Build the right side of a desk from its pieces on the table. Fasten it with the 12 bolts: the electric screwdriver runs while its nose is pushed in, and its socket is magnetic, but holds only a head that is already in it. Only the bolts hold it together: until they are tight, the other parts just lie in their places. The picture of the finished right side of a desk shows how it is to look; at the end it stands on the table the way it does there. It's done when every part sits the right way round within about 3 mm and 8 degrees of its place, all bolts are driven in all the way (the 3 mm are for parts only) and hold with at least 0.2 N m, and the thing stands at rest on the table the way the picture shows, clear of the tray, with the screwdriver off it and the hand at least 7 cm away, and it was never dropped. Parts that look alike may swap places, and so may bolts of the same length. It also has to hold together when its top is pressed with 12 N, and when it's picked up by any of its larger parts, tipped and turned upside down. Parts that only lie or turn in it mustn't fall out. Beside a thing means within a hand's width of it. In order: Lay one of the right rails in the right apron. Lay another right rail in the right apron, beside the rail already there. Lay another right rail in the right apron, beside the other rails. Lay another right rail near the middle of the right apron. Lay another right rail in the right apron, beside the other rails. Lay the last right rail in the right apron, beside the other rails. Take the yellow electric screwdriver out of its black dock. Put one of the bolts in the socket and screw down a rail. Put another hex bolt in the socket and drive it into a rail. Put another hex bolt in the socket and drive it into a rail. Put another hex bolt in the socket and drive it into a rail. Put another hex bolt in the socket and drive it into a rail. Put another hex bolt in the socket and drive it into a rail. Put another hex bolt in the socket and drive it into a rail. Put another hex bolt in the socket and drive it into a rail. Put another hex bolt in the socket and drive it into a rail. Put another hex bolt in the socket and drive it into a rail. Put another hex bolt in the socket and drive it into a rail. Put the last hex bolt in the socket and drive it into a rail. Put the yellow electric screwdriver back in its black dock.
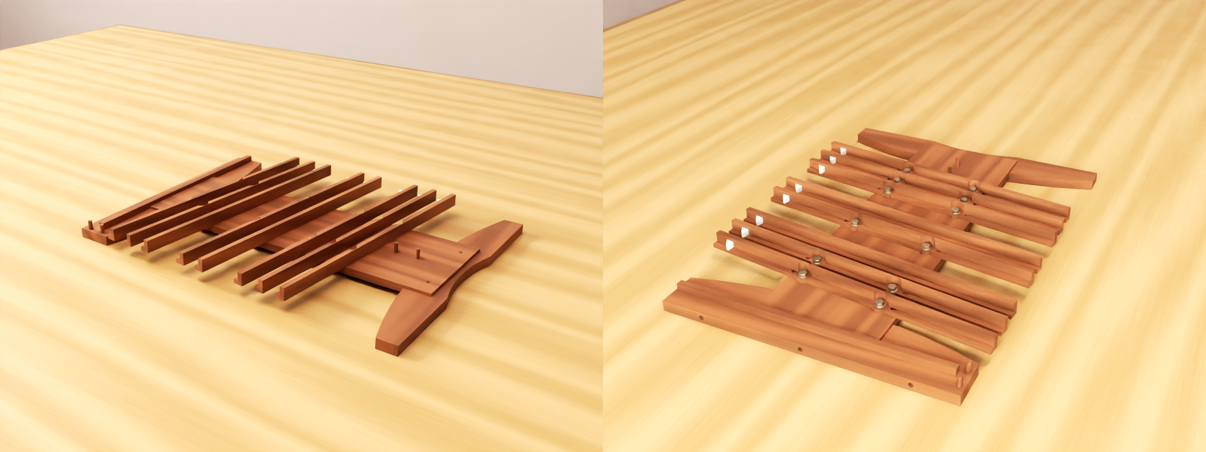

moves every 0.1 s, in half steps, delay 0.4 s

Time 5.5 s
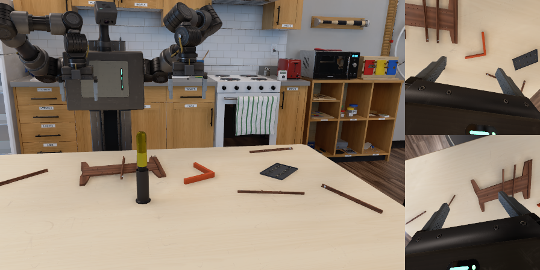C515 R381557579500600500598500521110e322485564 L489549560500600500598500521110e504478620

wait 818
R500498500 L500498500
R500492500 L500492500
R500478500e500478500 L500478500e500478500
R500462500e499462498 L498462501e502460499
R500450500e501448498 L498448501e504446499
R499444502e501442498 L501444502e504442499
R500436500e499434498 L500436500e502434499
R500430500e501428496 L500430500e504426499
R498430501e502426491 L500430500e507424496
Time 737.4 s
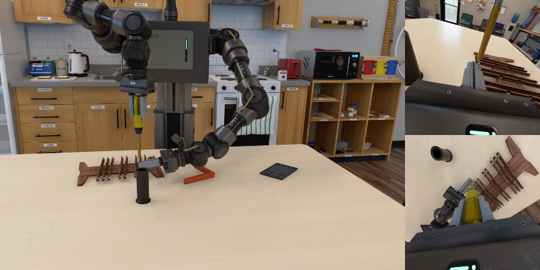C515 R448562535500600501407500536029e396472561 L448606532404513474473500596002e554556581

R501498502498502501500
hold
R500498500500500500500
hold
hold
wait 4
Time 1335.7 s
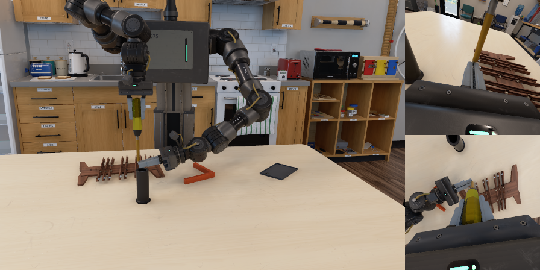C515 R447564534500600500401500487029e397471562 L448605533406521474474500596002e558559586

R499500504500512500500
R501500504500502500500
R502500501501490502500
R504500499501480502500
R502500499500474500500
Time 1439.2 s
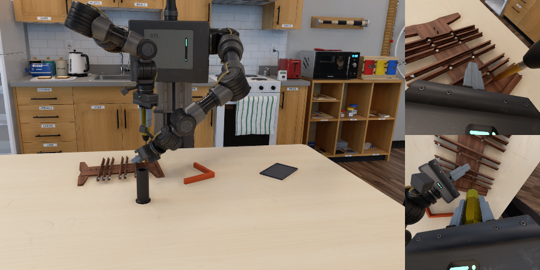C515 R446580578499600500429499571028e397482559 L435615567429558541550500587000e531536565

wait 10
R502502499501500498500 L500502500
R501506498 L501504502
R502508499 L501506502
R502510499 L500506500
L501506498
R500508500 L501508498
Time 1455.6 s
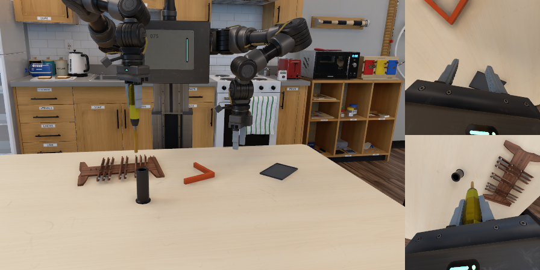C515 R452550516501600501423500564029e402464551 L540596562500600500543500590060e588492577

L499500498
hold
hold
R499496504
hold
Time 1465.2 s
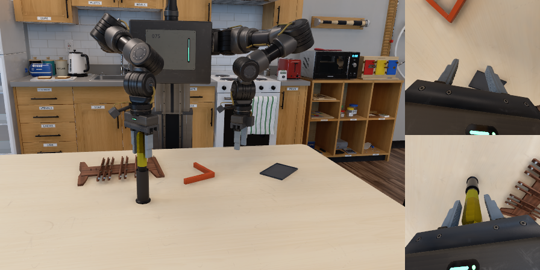C515 R458584499500600500423500564062e423493548 L540595563500600500543500590060e588492577

R500486500
R498470501
R501456502
R501440502
R502430501
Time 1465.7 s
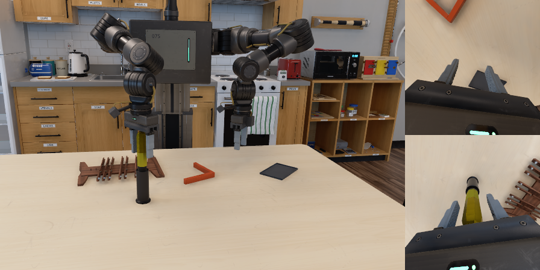C515 R458583499500600500423500564062e423492548 L540595563500600500543500590060e588492577

R500422500
R500420500
R499428502e501448512
R497440505
R497458503
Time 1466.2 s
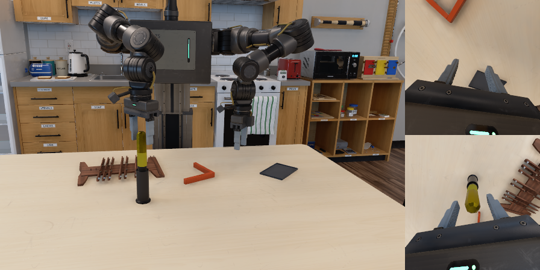C515 R459567499500600500423501564062e422482549 L540595563500600500543500590060e588492577

R498474501
R500486500
hold
hold
hold
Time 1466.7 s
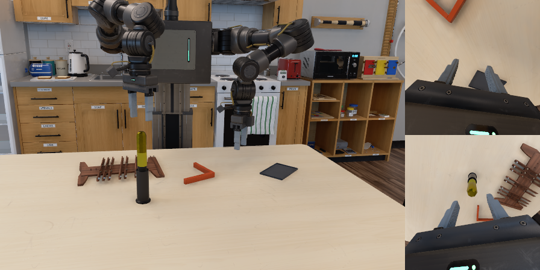C515 R458554500500600500423500564062e422472551 L540595563500600500543500590060e588492577

hold
hold
hold
hold
R500500500
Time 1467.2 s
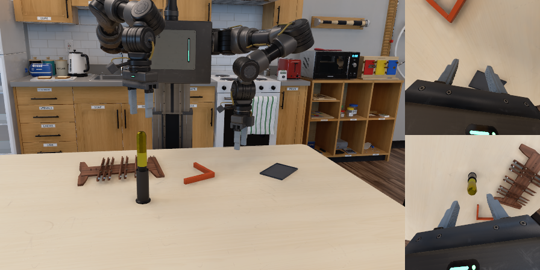C515 R458553500500600500423500564062e422472551 L540595563500600500543500590060e588492577

hold
hold
hold
hold
hold
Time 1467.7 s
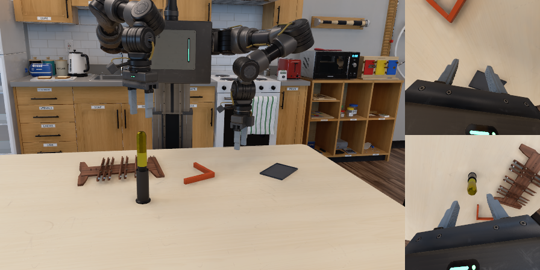C515 R458553500500600500423500564062e422472551 L540595563500600500543500590060e588492577

done
